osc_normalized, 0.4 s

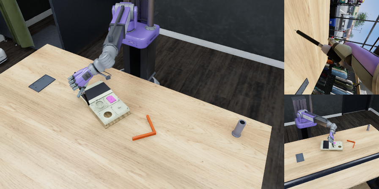R 821 151 202, 10 -81 -57, 99 12 1, 0, tips 65 95 79, 21 44 87, 5 36 82, -11 34 78, -28 40 74. Base. Camera 1425 892 1021, -62 -33 -71, -48 88 1

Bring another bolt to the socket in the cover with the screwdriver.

[-0.017, 0.571, 0.074, -0.264, 0.032, 0.317, 1.00, 0.000, 0.000, 0.000, 0.000, 0.000, 0.000, 0.000, 0.000, 0.000, 0.000, 0.000, 0.000, 0.000, 0.000, 0.000, 0.000, 0.000, 0.000]
